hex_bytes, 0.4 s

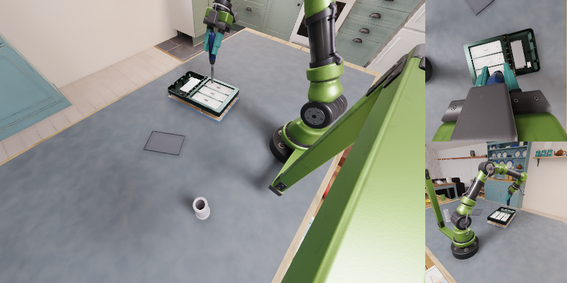R -8 308 643, -30 87 -39, -80 -1 60, 33. Camera 533, 0 84 55, 100 0 0

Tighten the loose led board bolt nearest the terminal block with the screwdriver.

7C880884D800800800FF8
